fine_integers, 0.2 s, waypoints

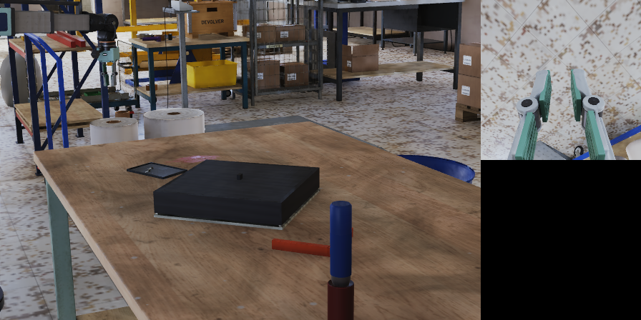R 725 324 122, 0 1 -100, -72 69 0, 20. Base. Camera -29 -2713 583, 38 89 -25, 92 -40 -2
72502,32435,12157,-12369,28832,80,1955,0,0,0

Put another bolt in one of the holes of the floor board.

72390,31618,13558,-12412,28932,-11,1955,-4,-16,0
